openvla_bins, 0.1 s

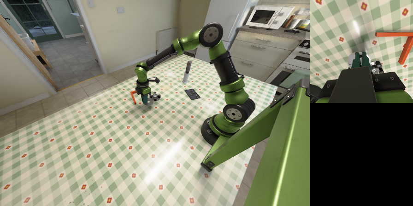R -67 -18 677, 0 69 72, -54 -61 58, 8. Camera 547, 0 -69 -73

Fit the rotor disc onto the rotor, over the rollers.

130 125 130 128 119 117 1
